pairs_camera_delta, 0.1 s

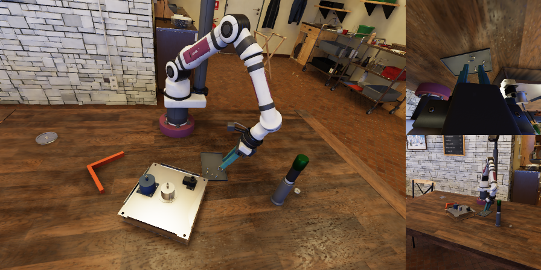R 84 105 709, -49 60 63, -29 57 -77, 22. Camera 1329, 11 -77 -62

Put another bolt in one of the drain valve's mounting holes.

position x=+5 y=+5 z=+12 rotation rx=+0.7 ry=-1.2 rz=-0.8
